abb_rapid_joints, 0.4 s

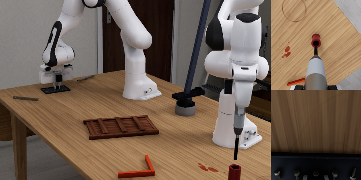R joints -11 31 -28 138 46 19 -166, 384 -692 15, 0 0 -100, -100 5 0, 2. L joints -29 -18 -15 140 -7 58 -85, 372 674 316, -1 1 -100, 71 71 0, 32. Camera 1359 1529 774, -54 -78 -31, -83 56 2
T_ROB_R: MoveAbsJ [-10.6,31.3,-27.6,138.2,46.2,19.3,-166.2], vmax, fine, tool0;
T_ROB_R: g_MoveTo 1.8;
T_ROB_L: MoveAbsJ [-29.0,-17.7,-15.4,139.6,-6.6,57.6,-85.3], vmax, fine, tool0;
T_ROB_L: g_MoveTo 32.3;

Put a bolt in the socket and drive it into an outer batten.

T_ROB_R: MoveAbsJ [-10.2,30.8,-28.1,138.5,45.7,19.6,-165.8], vmax, fine, tool0;
T_ROB_R: g_MoveTo 0.0;
T_ROB_L: MoveAbsJ [-28.7,-18.4,-14.7,139.9,-6.6,58.0,-84.1], vmax, fine, tool0;
T_ROB_L: g_MoveTo 0.4;
